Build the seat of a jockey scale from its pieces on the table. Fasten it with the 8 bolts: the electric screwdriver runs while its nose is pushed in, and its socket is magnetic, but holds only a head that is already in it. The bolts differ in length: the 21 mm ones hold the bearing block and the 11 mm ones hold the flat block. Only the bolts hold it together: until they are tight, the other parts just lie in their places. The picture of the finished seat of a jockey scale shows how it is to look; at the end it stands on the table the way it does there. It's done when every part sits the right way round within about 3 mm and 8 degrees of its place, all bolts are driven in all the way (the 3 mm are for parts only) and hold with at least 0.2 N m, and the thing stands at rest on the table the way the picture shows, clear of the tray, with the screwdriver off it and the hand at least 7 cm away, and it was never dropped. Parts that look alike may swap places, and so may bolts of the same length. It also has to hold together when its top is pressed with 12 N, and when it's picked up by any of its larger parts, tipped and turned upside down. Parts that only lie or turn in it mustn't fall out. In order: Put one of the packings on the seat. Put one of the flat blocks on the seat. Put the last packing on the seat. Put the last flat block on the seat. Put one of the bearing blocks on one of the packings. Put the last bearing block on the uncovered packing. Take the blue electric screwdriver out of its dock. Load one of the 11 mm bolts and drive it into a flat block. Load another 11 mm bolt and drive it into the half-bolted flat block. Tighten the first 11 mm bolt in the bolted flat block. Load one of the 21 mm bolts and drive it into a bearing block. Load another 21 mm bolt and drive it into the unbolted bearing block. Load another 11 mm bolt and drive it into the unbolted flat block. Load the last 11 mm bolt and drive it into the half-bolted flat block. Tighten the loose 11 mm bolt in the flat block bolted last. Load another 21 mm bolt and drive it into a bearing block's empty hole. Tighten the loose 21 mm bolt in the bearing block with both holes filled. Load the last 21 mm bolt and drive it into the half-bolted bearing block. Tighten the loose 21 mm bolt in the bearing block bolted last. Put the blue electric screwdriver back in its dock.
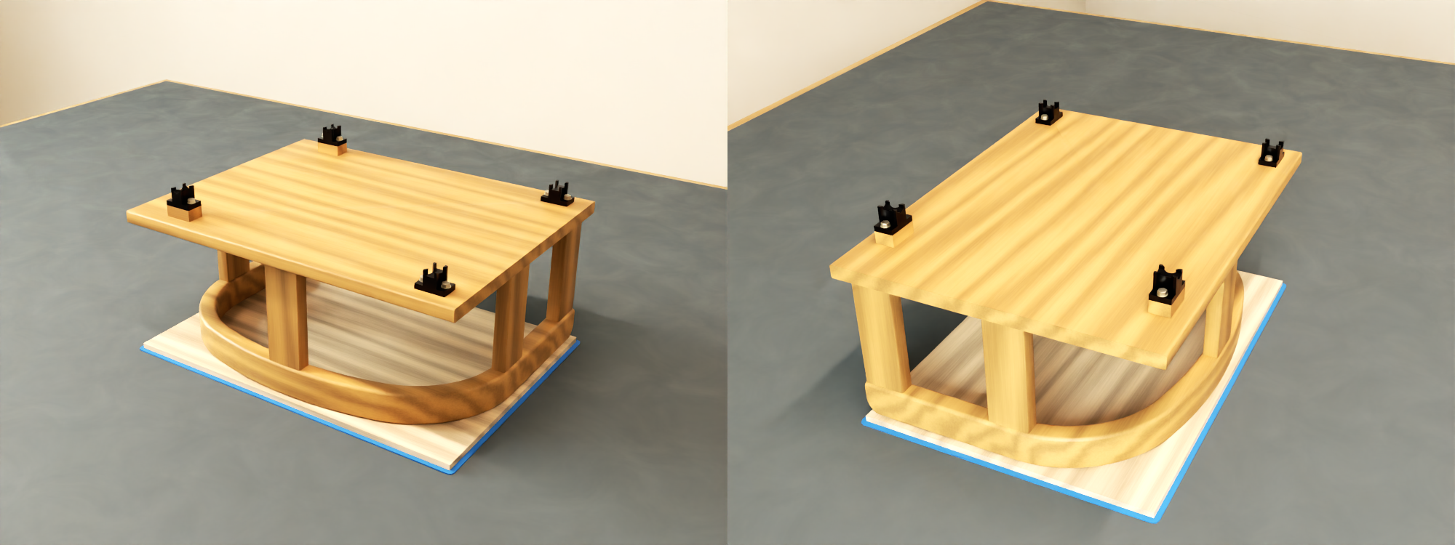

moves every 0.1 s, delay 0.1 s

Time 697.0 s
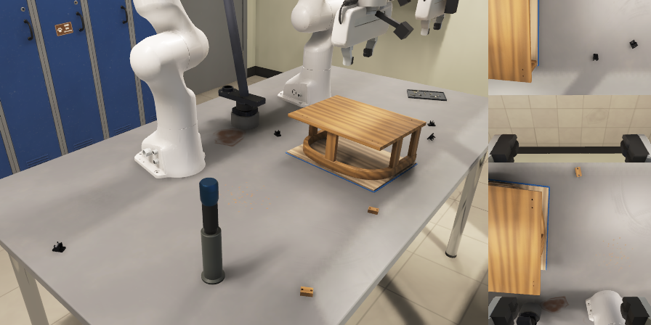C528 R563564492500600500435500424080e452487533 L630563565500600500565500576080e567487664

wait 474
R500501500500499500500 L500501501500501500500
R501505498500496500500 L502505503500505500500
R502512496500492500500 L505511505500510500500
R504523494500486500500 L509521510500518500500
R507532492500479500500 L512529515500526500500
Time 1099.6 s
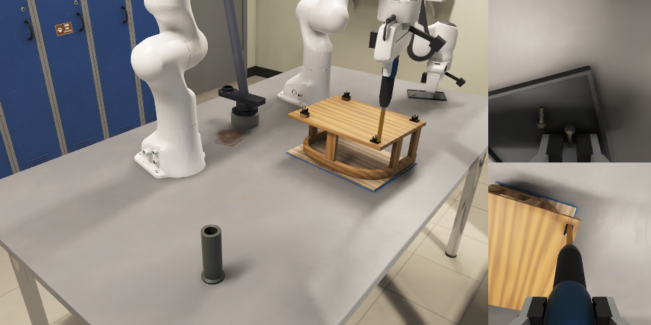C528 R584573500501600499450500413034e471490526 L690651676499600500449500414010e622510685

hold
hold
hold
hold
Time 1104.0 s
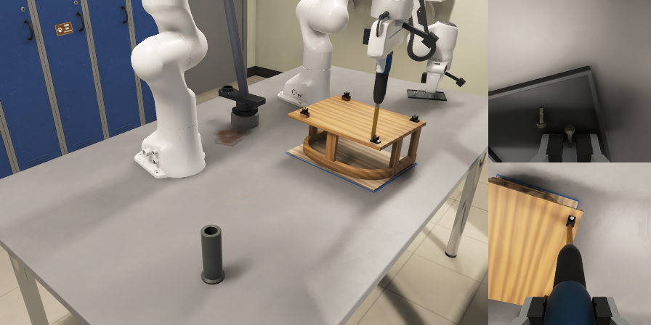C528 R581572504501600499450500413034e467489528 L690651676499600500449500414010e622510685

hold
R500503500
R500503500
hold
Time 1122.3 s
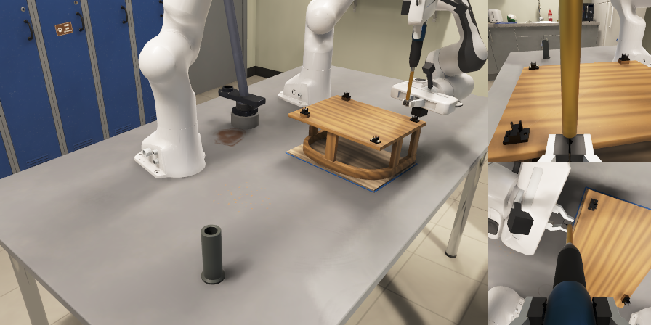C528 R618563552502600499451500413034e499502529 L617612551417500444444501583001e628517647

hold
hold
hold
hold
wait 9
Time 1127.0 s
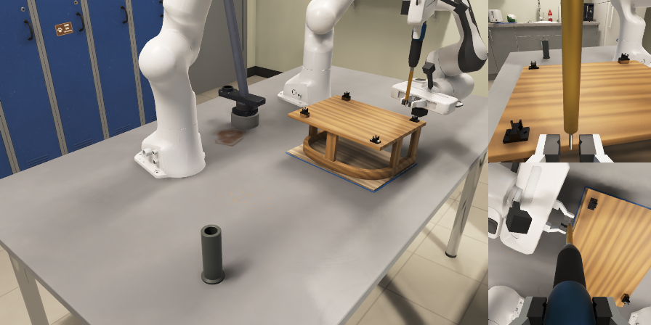C528 R617563552502600499451500413034e499502529 L617612552417500444444500583014e628517647

R473494498 L518502516499500496500
R463495497 L522503524497500492500
R455494496 L524505531494500486500
R451495496 L523508538493501481500
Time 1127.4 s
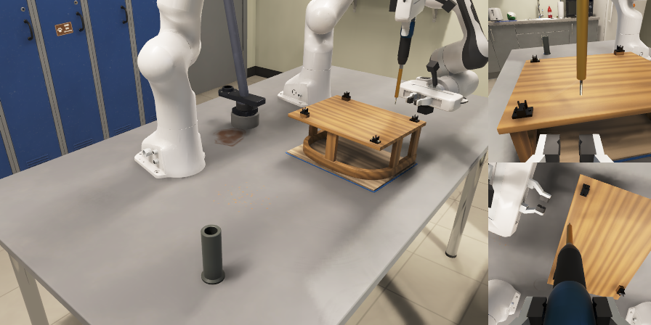C528 R607561551502600499451500413034e488496530 L624613559417504444444505583014e628516650

R449495497 L521509542491503476500
R449496496 L520511544491505474500
R449495495 L520512545491507473500
R450495495 L521512545491508473496
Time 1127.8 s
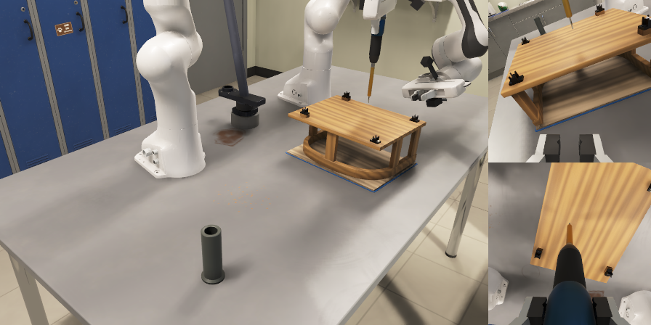C528 R586560550502600499451501413034e467489534 L634617576420522445453533582014e624510656

R450494495e450498506 L522513545492509474500
R450495496 L522513545492510474500
R450496495 L521512545492511474500
R450497496 L521511546493512474500
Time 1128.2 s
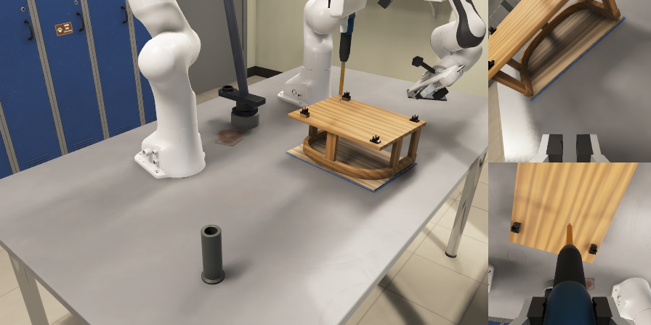C528 R565558548502600499451500413034e445488538 L643622594426545449480558579010e618505660

R454500496 L520512546494514475500
R461502497 L521512545495515476500
R473504498 L521513545496516476500
R484503499 L522512546496517476500e493495510
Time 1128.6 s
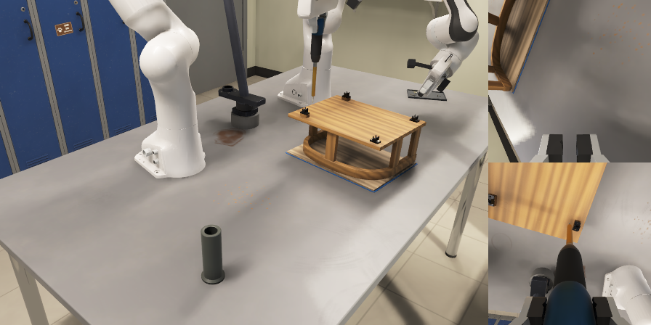C528 R545559547502600499451500413034e425492540 L652627614437564457518567572010e613501664

R492502500 L522513546497518477500
L522512546498518478500
L522511546499519478500
L522511546500520479500
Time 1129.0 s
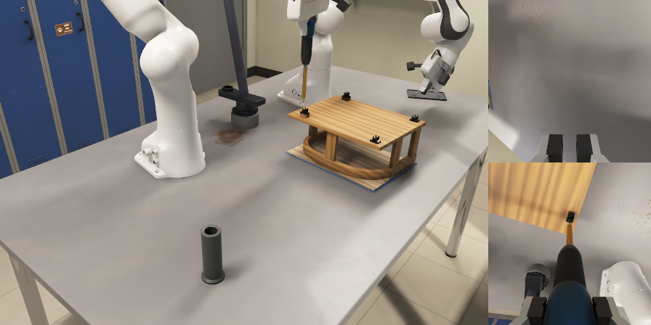C528 R541560546502600499451500413034e421494540 L662632633451581466556558559010e611499668

L522511546501521480500
L522512546502522481500
L522512546503522481500
L523512545504523482500
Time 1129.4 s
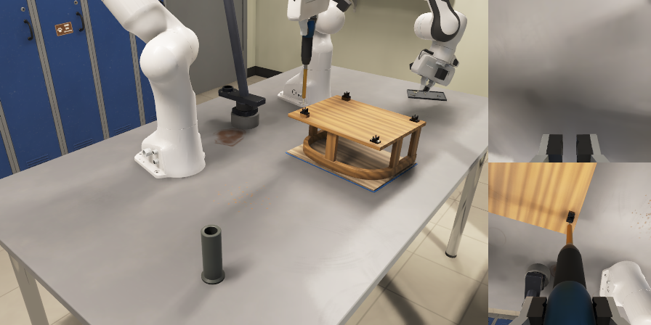C528 R541560546502600499451500413034e421494540 L671636652468592478585538536010e610499671

L522512545505523483500
L521512544506523484500
L519510541506521485500
L516509536506518488500
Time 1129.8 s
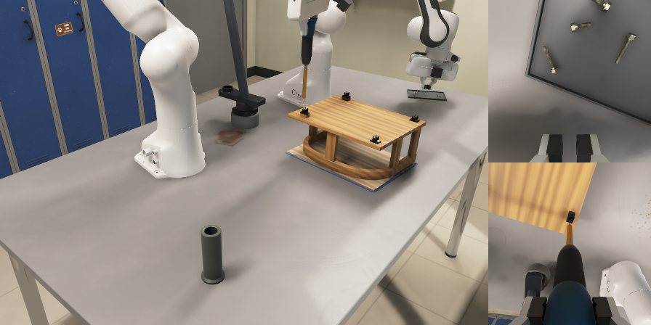C528 R541560546502600499451500413034e421494540 L680641671487599491599514506010e613501676

L512507526505513491500
L508505516504509494500
L504502507
L502501502
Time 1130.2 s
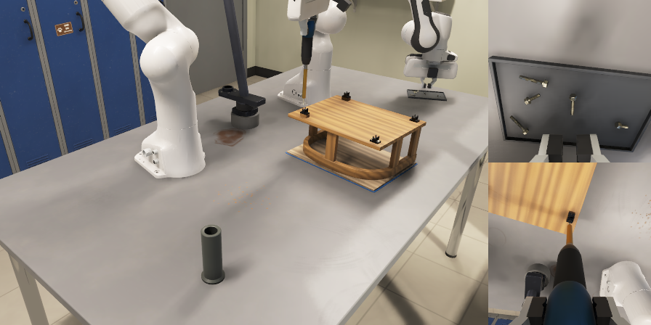C528 R541560546502600499451500413034e421494540 L686644683499600499599501485010e616504679

R500499499
hold
hold
hold
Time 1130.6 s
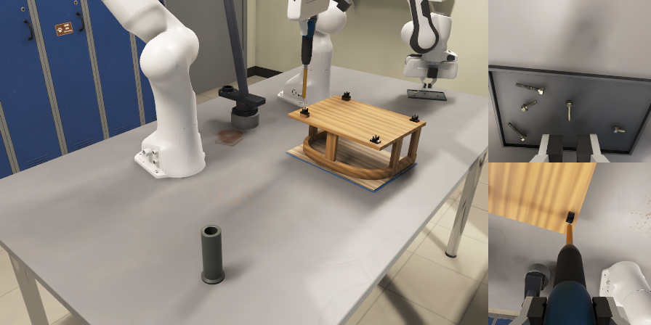C528 R541560546502600499451500413034e421494540 L686644683500600500599500484010e616504679

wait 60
R500501501 L500501501
R499503501 L500504501
R499505501 L499508501
R499507501 L499511500
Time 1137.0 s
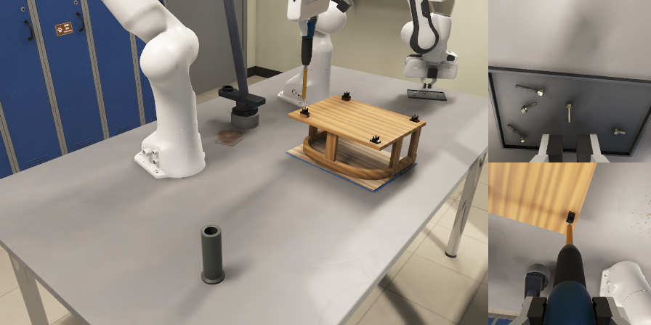C528 R541561546502600499451500413034e421494540 L686645683500600500599500485010e617504679

R499507501 L500511500
R500505500 L500510500
L501508500
R500501500 L501506500
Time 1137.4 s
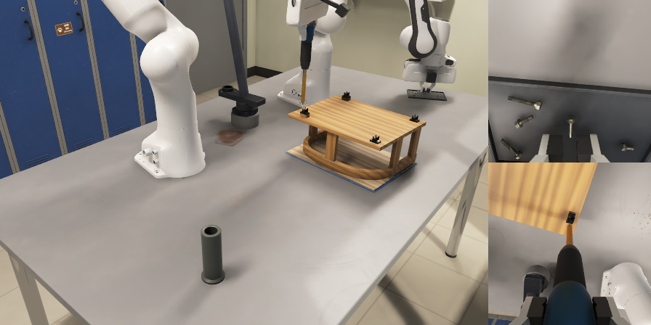C528 R541563547502600499451500413034e421494540 L686649684500600500599500485010e620507680

R500501500 L500505499
R500502500 L499503500
R500502500 L499502500
R500502500 L500501500
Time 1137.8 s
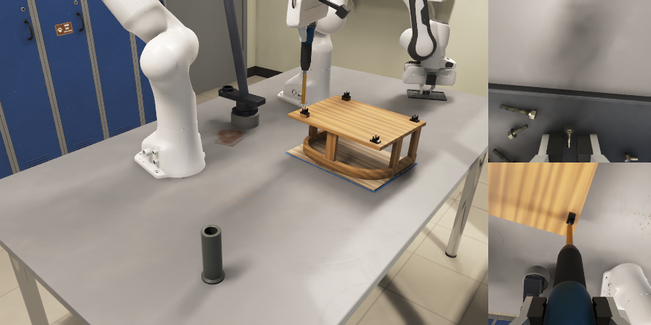C528 R541564547502600499451500413034e421494540 L686652683500600500599500485010e621508680

R500501500
R500501500
R500501500
hold
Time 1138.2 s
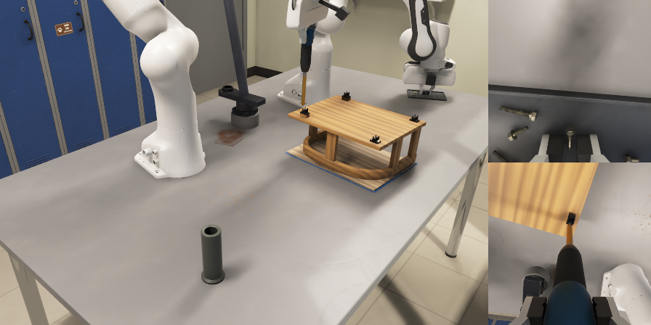C528 R541565547502600499451500413034e421494540 L686652683500600500599500485010e622508680

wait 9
R500500499
L500499500
R500501499
R500502500
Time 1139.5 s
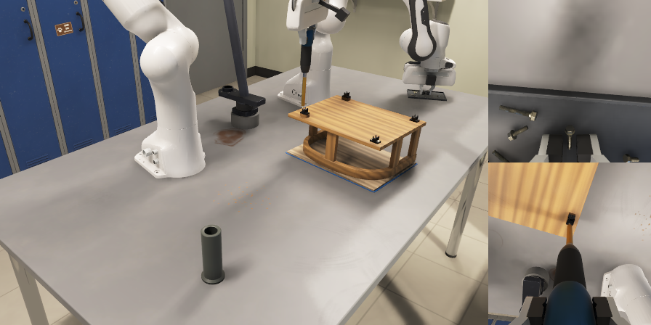C528 R541566546502600499451500413034e422493540 L686652683500600500599500485010e622508680

hold
hold
hold
hold
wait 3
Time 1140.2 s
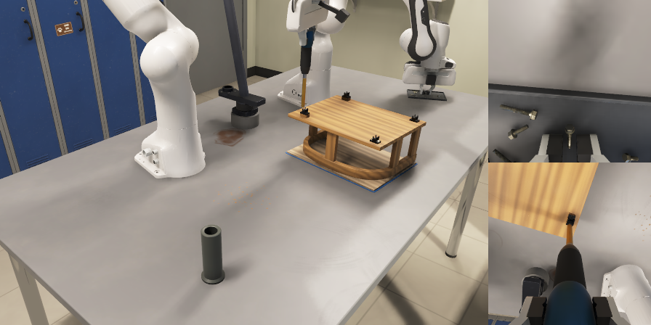C528 R541566546502600499451500413034e422493540 L686651683500600500599500485010e621508680

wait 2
R500500500
R500501500
R500502500
R500503500
R500503500
R500502500
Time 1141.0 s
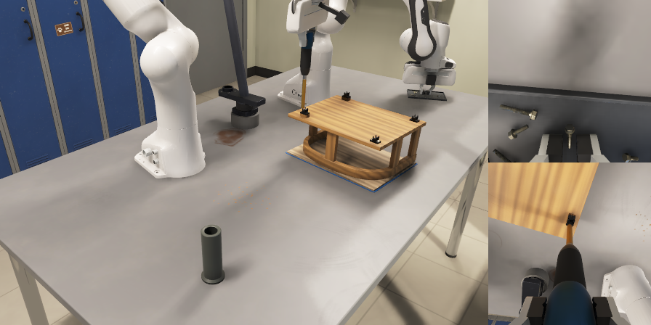C528 R541568546502600499451500413034e422493540 L686651683500600500599500485010e621508680

R500501500 L500500500500500500490
hold
R500501500
hold
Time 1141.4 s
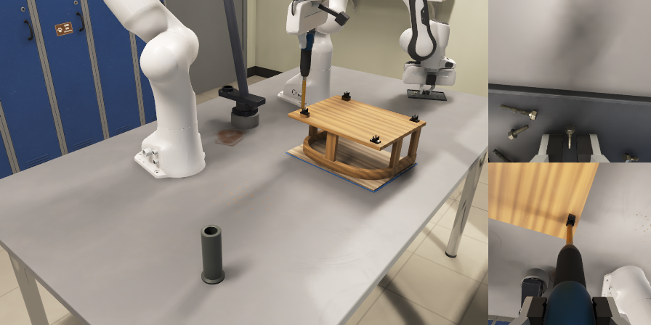C528 R541568546502600499451500413034e422493540 L686651683500600500599500485005e621508680

hold
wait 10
R500502500
R500504500
hold
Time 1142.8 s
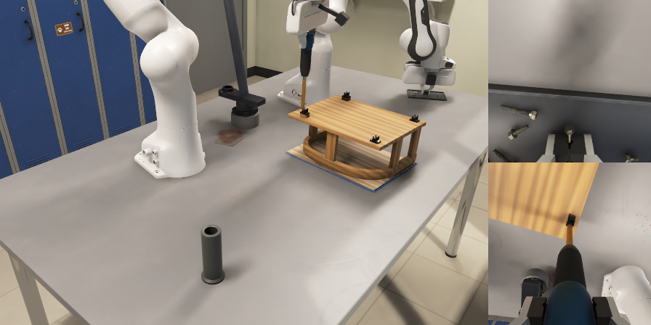C528 R541568546502600499451500413034e422493540 L686651683500600500599500485002e621508680

R500504500
hold
hold
hold
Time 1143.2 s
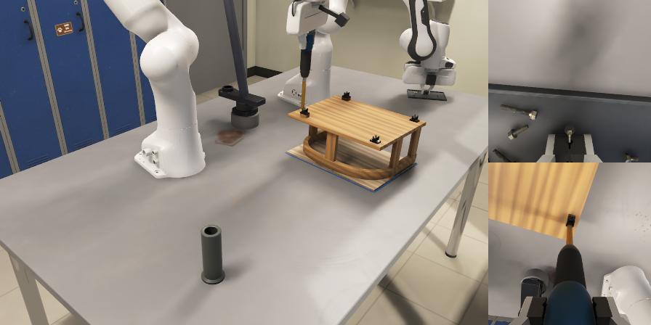C528 R541569546501600499451499413034e423493540 L686651683500600500599500485002e621508680

hold
hold
hold
R500504500
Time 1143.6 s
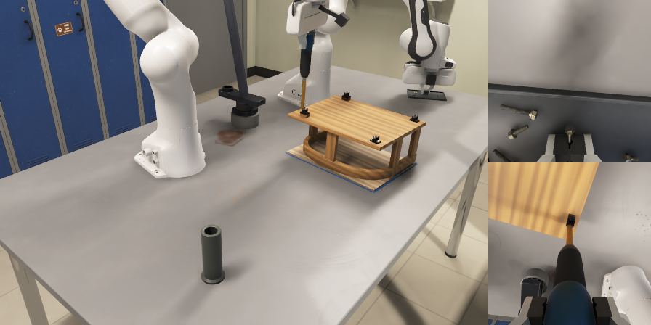C528 R541569546501600499451500413034e423493540 L686651683500600500599500485002e621508680

hold
hold
hold
hold
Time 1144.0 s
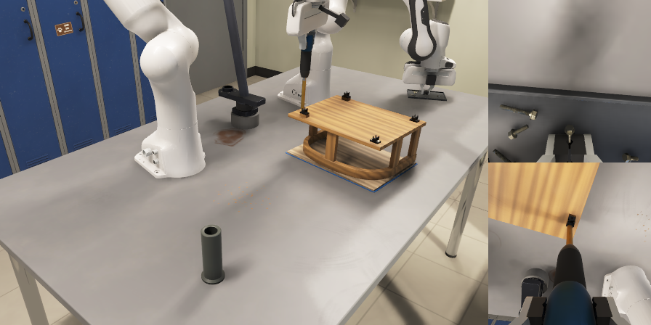C528 R541569547501600499451500413034e423493540 L686651683500600500599500485002e621508680

hold
hold
hold
R500504500
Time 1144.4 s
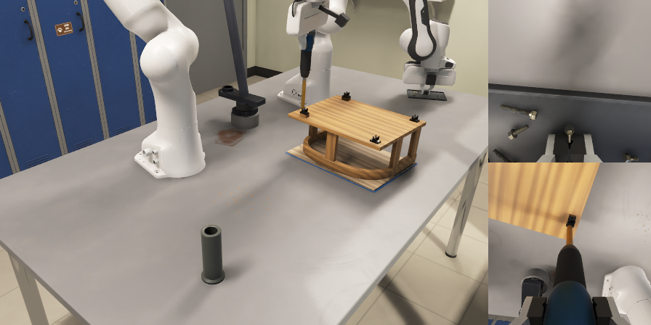C528 R541569547501600499451500413034e423493540 L686651683500600500599500485002e621508680

hold
hold
R499504500
hold
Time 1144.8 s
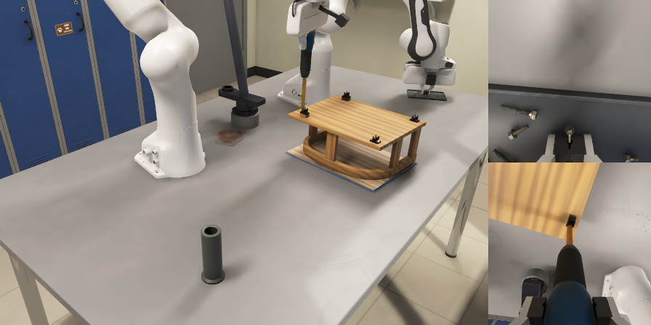C528 R541569547501600499451500413034e423493540 L686651683500600500599500485002e621508680

hold
hold
hold
hold
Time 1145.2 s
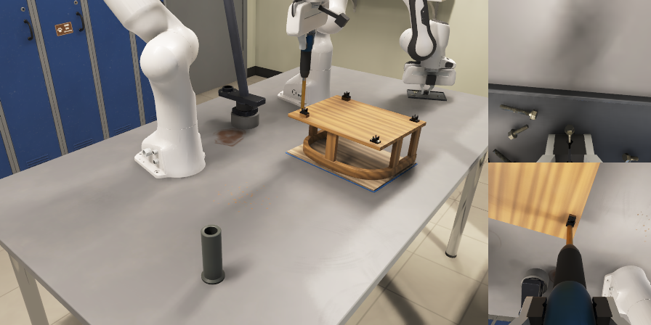C528 R541569547501600499451500413034e423493540 L686651683500600500599500485002e621508680

R500505499
hold
hold
hold
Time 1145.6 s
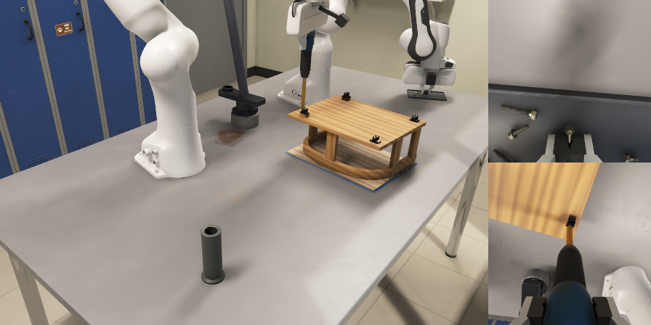C528 R541569547501600499451500413034e423493540 L686651683500600500599500485002e621508680

hold
hold
R500505500
hold
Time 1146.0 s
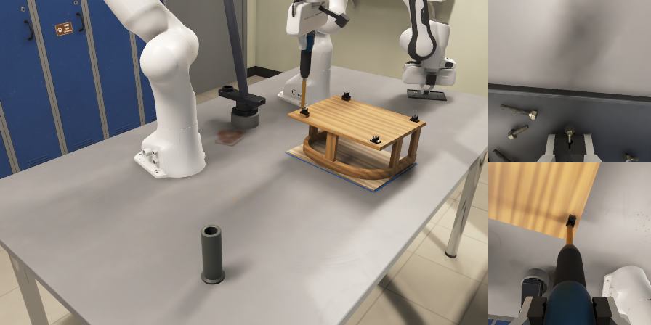C528 R541569547501600499451500413034e423493540 L686651683500600500599500485002e621508680

hold
hold
hold
hold
